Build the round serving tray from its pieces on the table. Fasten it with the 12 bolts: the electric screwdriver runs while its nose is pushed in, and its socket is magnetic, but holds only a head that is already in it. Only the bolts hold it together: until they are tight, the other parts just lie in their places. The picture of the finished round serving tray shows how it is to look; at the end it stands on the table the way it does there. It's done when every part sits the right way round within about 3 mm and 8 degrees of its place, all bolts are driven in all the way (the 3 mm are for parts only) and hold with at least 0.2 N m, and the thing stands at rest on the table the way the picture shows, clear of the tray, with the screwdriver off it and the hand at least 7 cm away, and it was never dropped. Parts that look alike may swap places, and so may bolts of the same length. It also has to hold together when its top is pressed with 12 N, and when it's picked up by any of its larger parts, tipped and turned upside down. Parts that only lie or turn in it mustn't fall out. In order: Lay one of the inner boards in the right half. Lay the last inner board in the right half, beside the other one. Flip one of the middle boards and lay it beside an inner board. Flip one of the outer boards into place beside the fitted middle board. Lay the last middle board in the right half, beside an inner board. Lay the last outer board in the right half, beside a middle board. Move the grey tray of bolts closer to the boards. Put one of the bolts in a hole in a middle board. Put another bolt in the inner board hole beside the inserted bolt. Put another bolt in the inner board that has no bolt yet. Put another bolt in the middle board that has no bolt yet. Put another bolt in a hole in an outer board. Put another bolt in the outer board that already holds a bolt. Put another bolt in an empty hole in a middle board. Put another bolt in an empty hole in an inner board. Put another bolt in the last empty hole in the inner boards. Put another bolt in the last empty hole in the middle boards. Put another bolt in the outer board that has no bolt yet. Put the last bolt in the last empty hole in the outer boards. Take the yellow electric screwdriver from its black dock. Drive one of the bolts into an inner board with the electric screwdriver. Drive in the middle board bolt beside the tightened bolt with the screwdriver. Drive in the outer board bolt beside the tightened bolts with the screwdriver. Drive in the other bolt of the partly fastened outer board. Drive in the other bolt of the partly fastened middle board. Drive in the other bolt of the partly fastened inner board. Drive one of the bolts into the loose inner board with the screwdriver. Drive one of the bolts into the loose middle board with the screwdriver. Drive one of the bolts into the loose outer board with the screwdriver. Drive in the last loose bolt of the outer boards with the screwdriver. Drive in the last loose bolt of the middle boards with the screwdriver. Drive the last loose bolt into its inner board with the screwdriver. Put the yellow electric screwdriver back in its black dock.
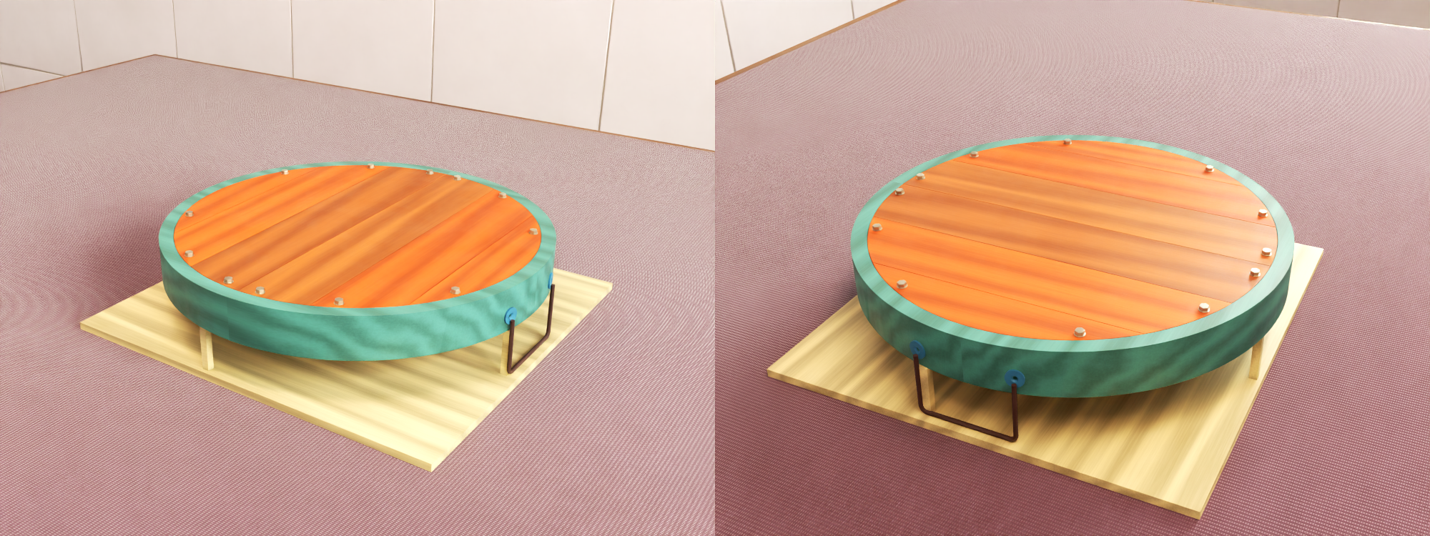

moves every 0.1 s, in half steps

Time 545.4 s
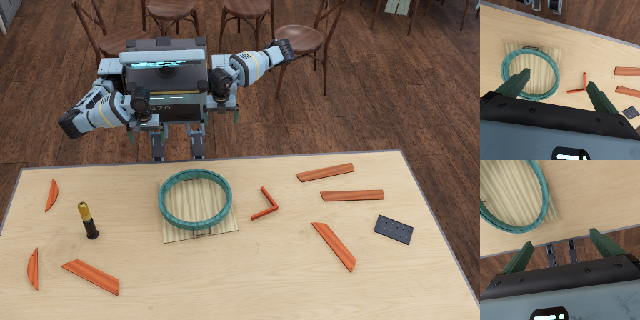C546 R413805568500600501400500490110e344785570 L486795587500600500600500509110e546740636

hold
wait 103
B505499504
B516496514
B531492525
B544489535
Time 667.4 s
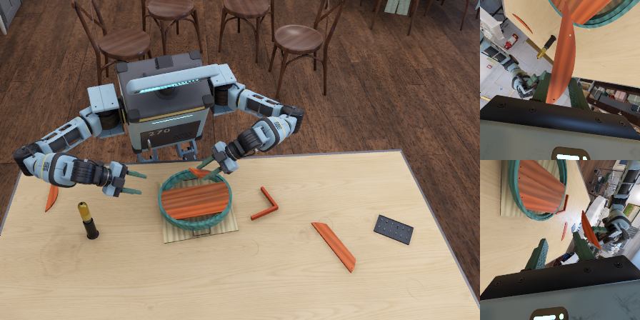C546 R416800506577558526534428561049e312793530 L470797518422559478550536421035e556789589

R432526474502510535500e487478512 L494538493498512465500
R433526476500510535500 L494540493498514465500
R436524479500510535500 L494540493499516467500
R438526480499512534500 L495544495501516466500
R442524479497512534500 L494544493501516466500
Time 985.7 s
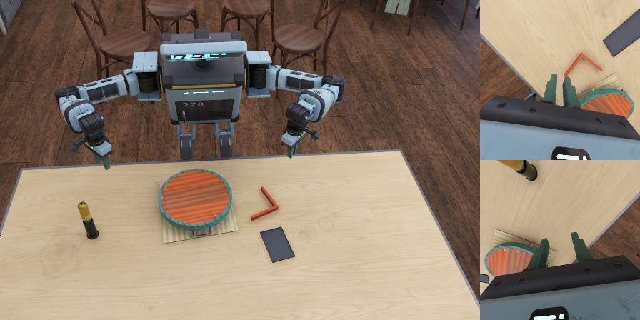C546 R371817547500600501423500563044e329784607 L558815563500600501436500423013e602775625

hold
hold
hold
hold
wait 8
R498498492500502500500
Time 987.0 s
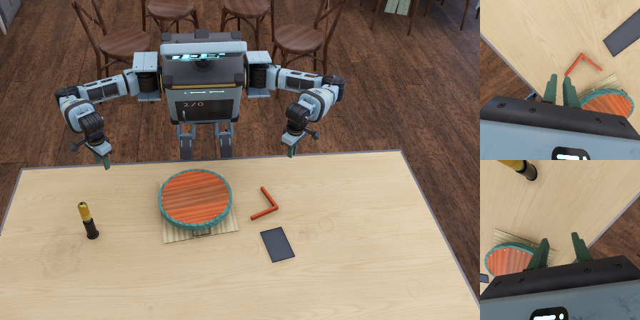C546 R371817547500600501423500564044e329784607 L558815563500600500436500423013e602775625

R492494471500508500500
R485490446500512500500
R480488424500512500500
R475488413500512500514
R474488408498514501500
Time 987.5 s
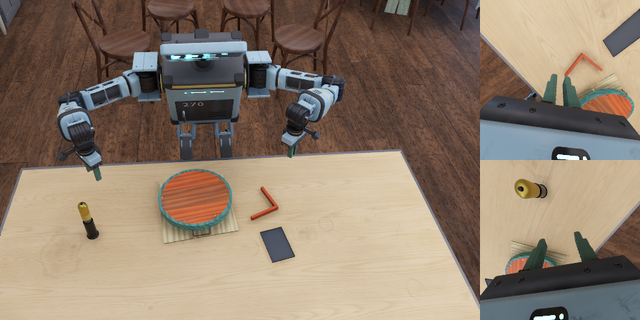C546 R366814528501600501430500572058e335784597 L558815563500600500436500423013e602775625

R473490406498514501500
R474492408499512502500
R473498414499512502500
R479526433498512501500
R484558452498512501500
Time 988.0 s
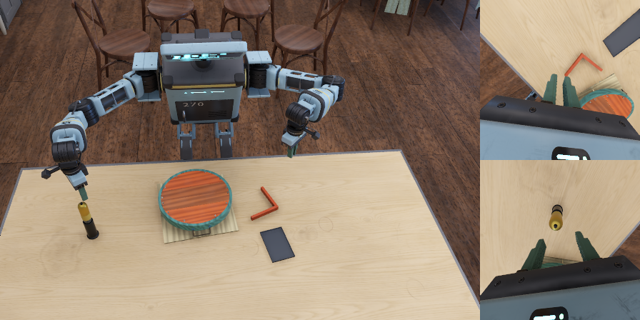C546 R359816507501600501439500580058e351781581 L558815563500600500436500423013e602775625

R491578476499508502500
R496582495
R498574501
R498566501
R500554500
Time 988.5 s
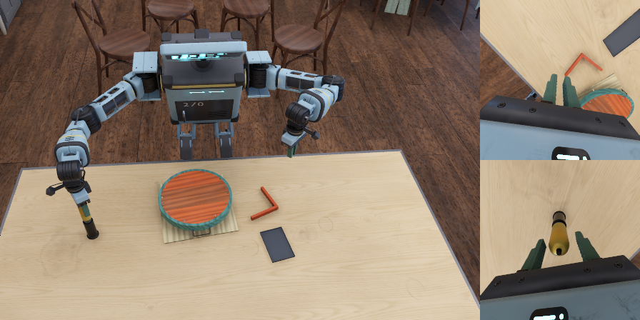C546 R358836505500600501441500581058e351789581 L558815563500600500436500423013e602775625

R500544500
R500532500
R500524500
R501514498
hold
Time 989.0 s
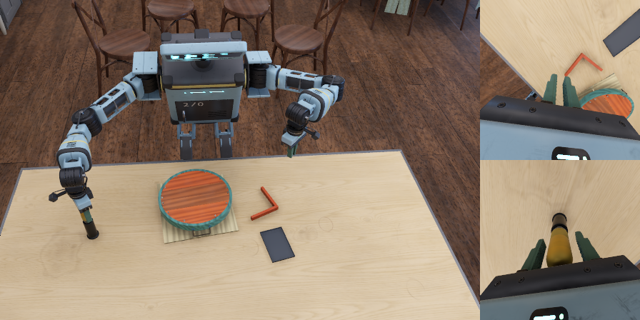C546 R358843505500600500441500581058e351793581 L558815563500600500436500423013e602775625

R500500500
hold
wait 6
R500500500500500500462
hold
hold
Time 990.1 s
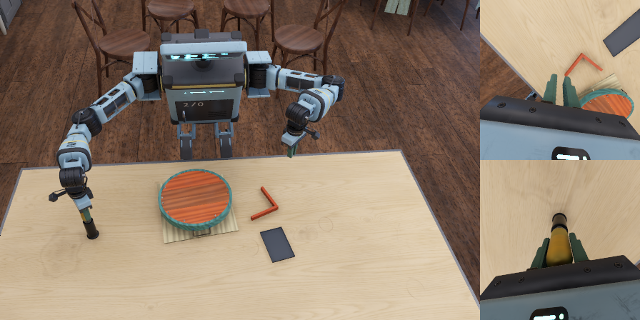C546 R358843505500600500441500581035e351793581 L558815563500600500436500423013e602775625

hold
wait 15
R500484500
R502458499
R502424499
R500402500
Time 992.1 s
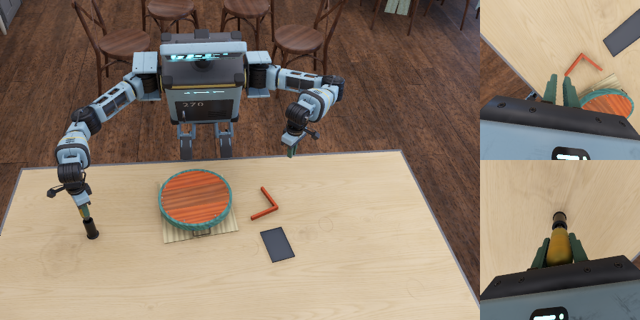C546 R358835505500600501441500581035e352789581 L558815563500600501436500423013e602775625

R500398500500496500500
R504402501500490500500
R530426510500484500500
R563456526498478501500
R585482536500476500500
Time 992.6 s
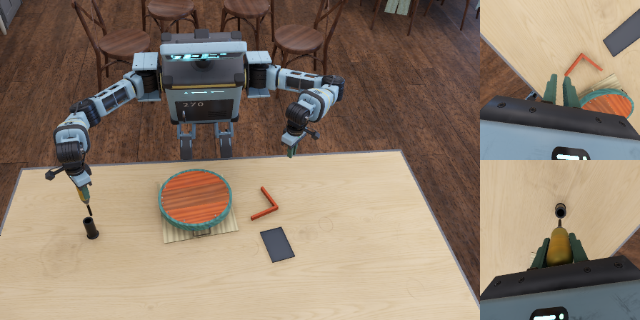C546 R365813507500600500432500573035e352780580 L558815563500600501436500423013e602775625

R590494539500478500500e488494510
R594500538500482500500
R598498536501486498500e503490497
R600500538501486498500e509484493 Le500506500
R596500539500486500500
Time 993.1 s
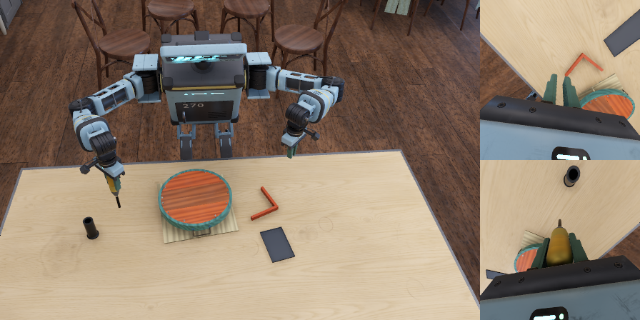C546 R391813518500600500421500561035e352779581 L558816563500600501436501423013e602776625

R598496538499486498500
R598504538501486498500
R591504534500486500500e530496481
R582508531500486500500
R570510528500486500500
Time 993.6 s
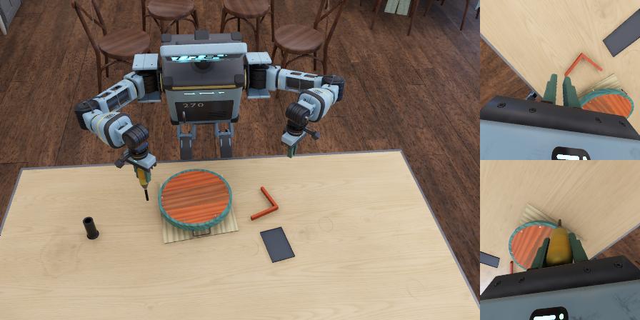C546 R417814527500600500413500550035e359778576 L558815563500600500436500423013e602775625

R559514525500486500500
R547518518500488500500
R530526512500490500500
R516528506
R506524500
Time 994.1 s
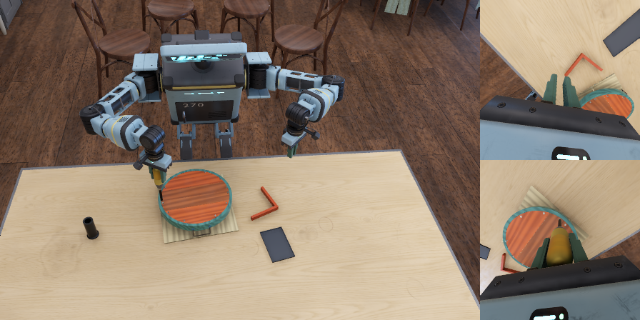C546 R428820532500600500409500541035e364781573 L558815563500600501436500423013e602775625

R500514500
R498504501
hold
hold
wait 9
R502502501
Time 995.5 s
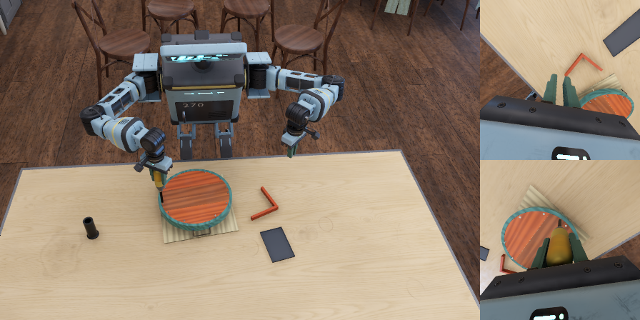C546 R428823532500600500409500541035e364782573 L558815563500600501436500423013e602775625

R503506503
R501506504
R501504502
R500504500
R500506500
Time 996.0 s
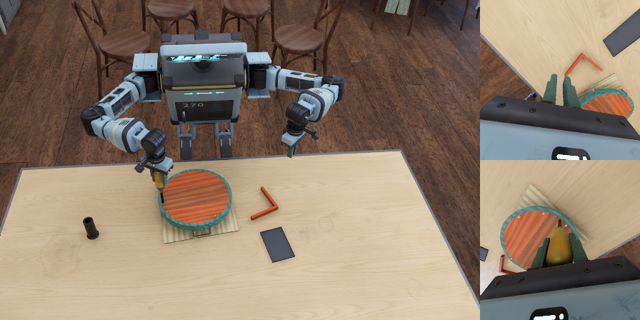C546 R428824532500600499409500541035e364783573 L558815563500600500436500423013e602775625

R500510500
R500512500
R500516500
R500516500
R498514501
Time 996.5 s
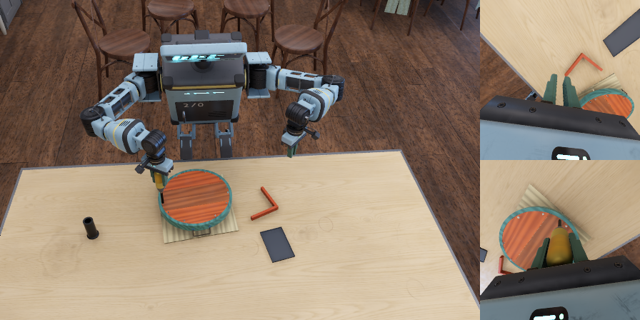C546 R428825532500600499409500541035e364783573 L558815564500600500436500423013e602775625

hold
hold
R500512500
hold
hold
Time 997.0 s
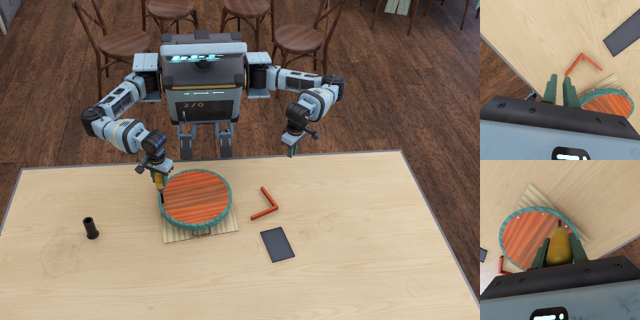C546 R428826532500600499409500541035e363784573 L558815564500600500436500423013e602775625

hold
hold
hold
hold
hold
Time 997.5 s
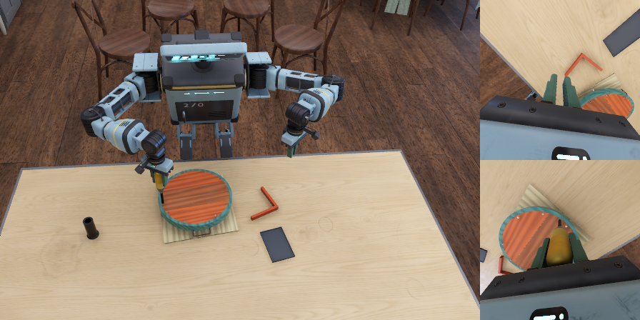C546 R428826532500600499409500541035e363784573 L558815564500600500436500423013e602775625

hold
hold
hold
R500512500
hold
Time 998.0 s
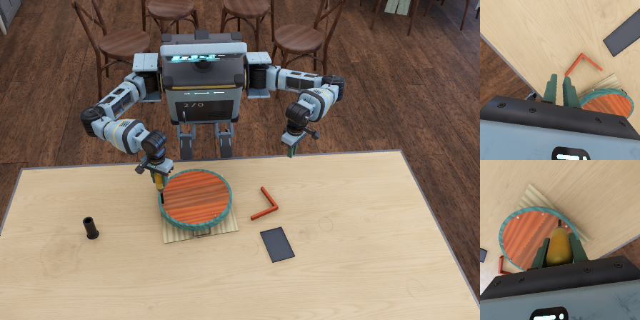C546 R428826532500600499409500541035e363784573 L558815564500600500436500423013e602775625

hold
hold
R500512500
hold
hold
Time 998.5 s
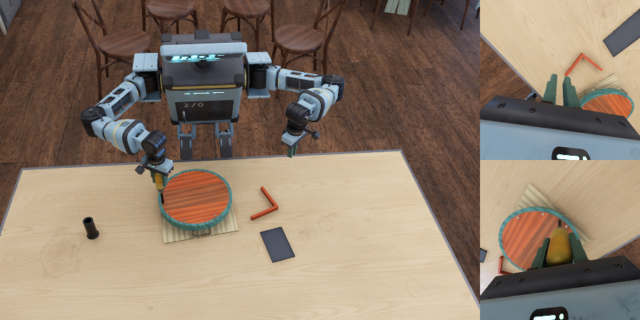C546 R428826532500600499409500541035e363784573 L558815564500600500436500423013e602775625

R500512500
hold
hold
R500512500
hold
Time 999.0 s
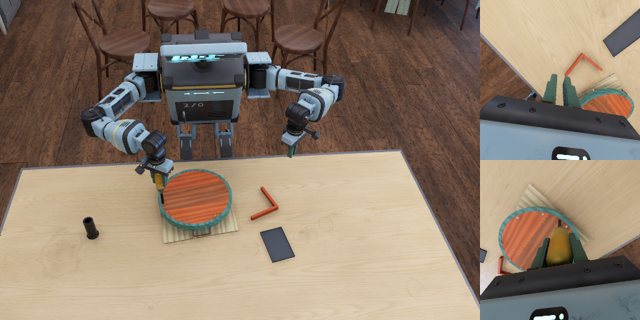C546 R428826532500600499409500541035e364784573 L558815564500600500436500423013e602775625

hold
hold
R498512501
hold
hold
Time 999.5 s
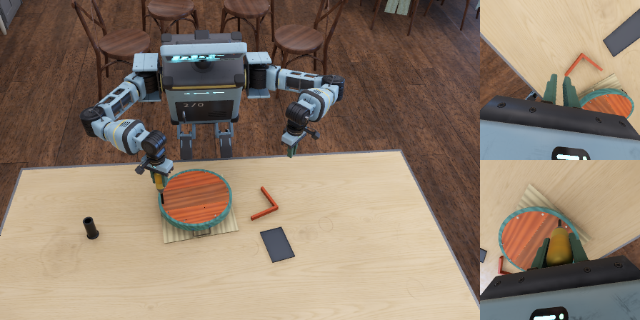C546 R428826532500600499409500541035e363784573 L558815564500600500436500423013e602775625

hold
hold
R500510500
hold
hold
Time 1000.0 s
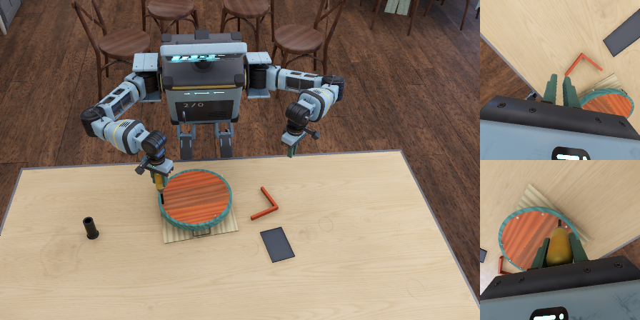C546 R428827532500600499409500541035e363784573 L558815564500600500436500423013e602775625

hold
hold
hold
R500512500
hold
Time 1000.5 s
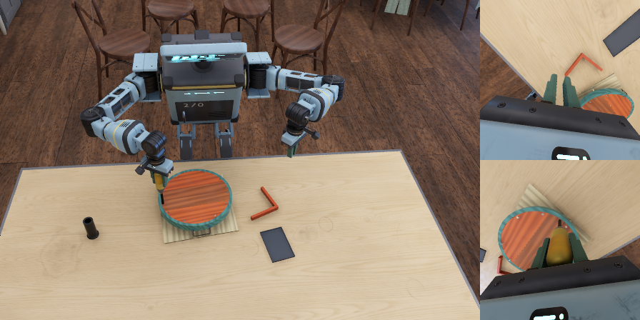C546 R428827532500600499409500541035e363784573 L558815564500600500436500423013e602775625

hold
hold
hold
hold
hold
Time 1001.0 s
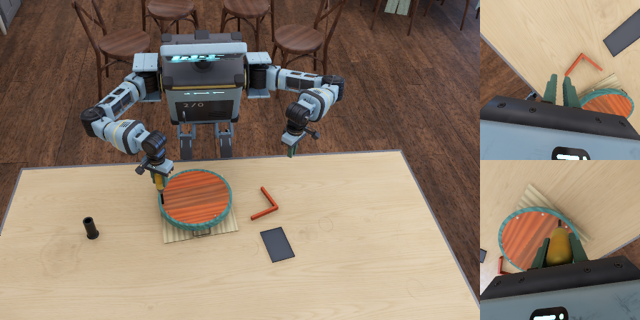C546 R428827532500600499409500541035e363784573 L558815564500600500436500423013e602775625

hold
hold
hold
hold
hold
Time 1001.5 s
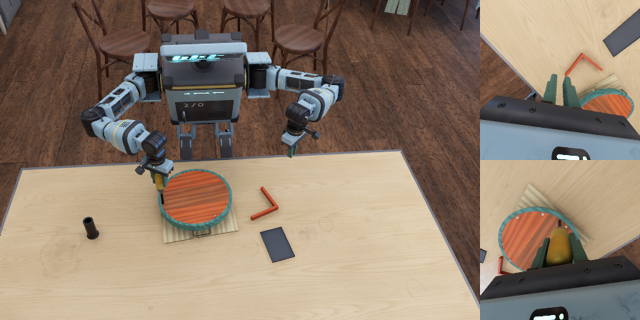C546 R428827532500600499409500541035e363784573 L558815564500600500436500423013e602775625

hold
hold
hold
hold
hold
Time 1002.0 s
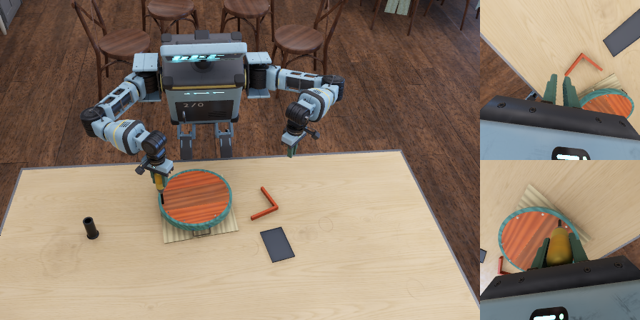C546 R428827532500600499409500541035e363784573 L558815564500600500436500423013e602775625

hold
hold
hold
hold
hold
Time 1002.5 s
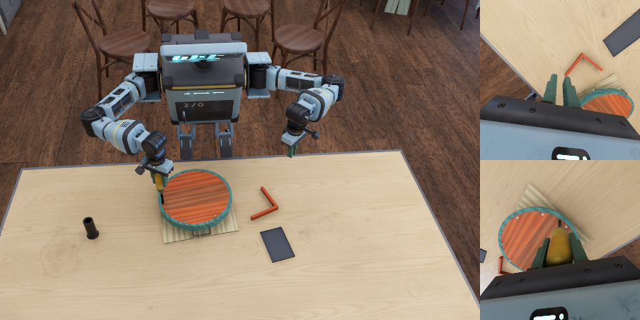C546 R428827532500600499409500541035e363784573 L558815564500600500436500423013e602775625

hold
hold
hold
hold
hold
hold
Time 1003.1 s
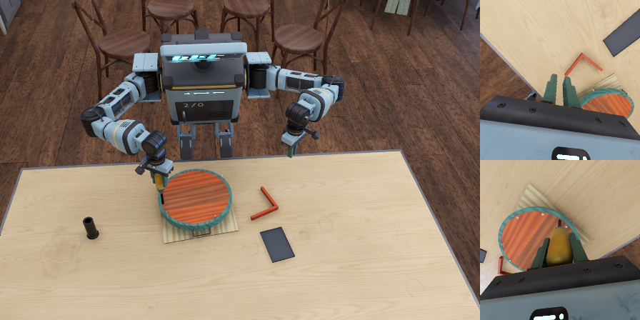C546 R428827532500600499409500541035e363784573 L558815564500600500436500423013e602775625

hold
hold
hold
hold
hold
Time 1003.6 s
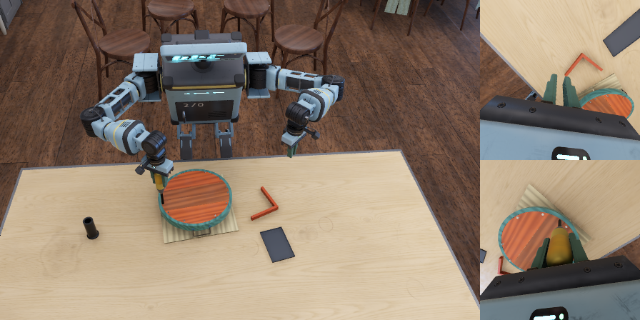C546 R428827532500600499409500541035e363784573 L558815564500600500436500423013e602775625

hold
hold
hold
hold
hold
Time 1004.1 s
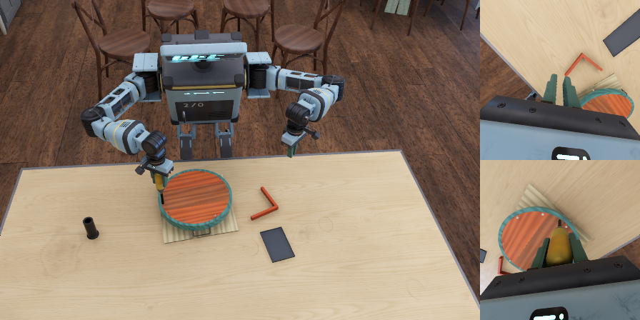C546 R428827532500600499409500541035e363784573 L558815564500600500436500423013e602775625

hold
hold
R500502500
R500480500
R506466492
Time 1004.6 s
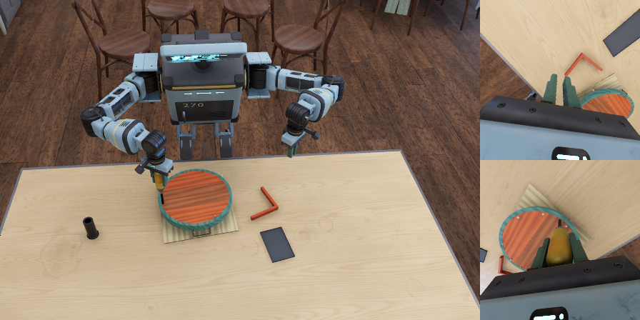C546 R428825532500600500409500541035e364783573 L558815563500600501436500423013e602775625

R516464475
R522474460502500499500
R523488456
R520500461
R518506470
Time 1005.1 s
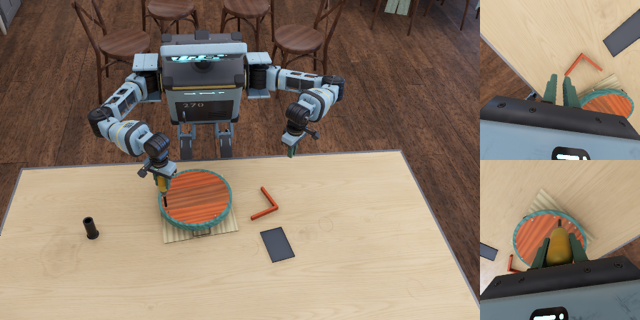C546 R433820523500600501409500541035e373780569 L558815563500600500436500423013e602775625

R513510480499500498500e519498494
R507512490 Le500502500
R503512497e502502499
R500508500
hold
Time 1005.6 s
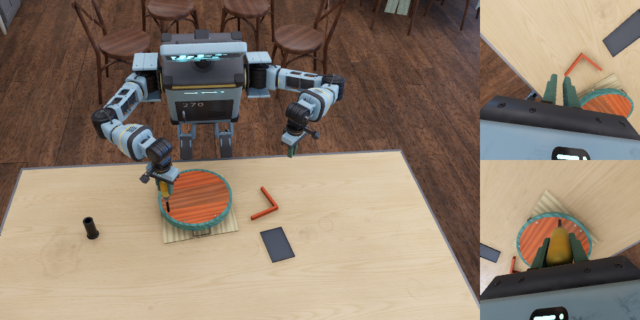C546 R435823520501600500409501541035e376780568 L558814563500600500436500423013e602774625

hold
hold
hold
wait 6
R498500501
hold
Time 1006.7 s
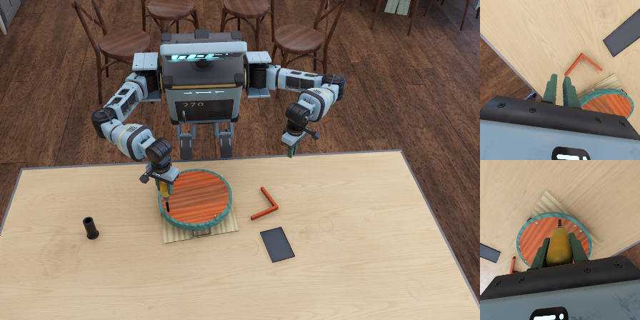C546 R435823520501600501409501541035e376781568 L558815563500600500436500423013e602774625

R499502502
R501504502
R501506502
R500506500
R500510500
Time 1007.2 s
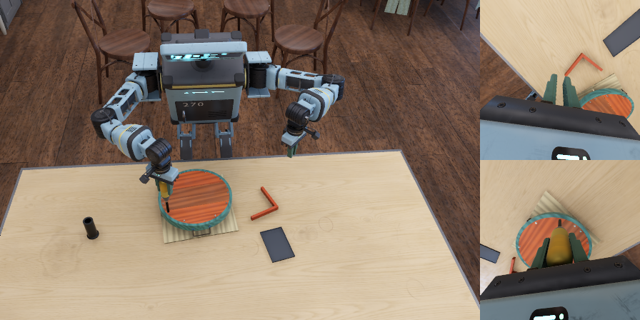C546 R435824520501600500409501541035e375781568 L558815564500600500436500423013e602774625

R500514500
R500516500
R500516500
R500514500
hold
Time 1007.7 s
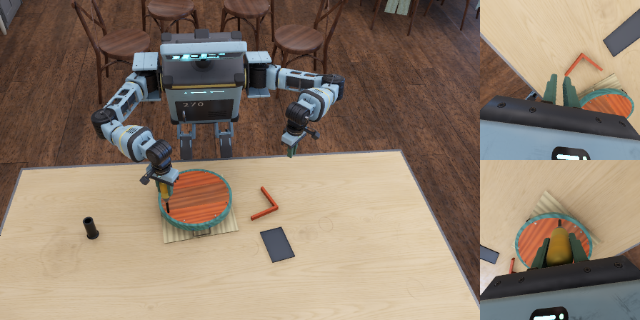C546 R435825520501600500409501541035e375782568 L558815564500600500436500423013e602774625

hold
hold
hold
R498512501
hold
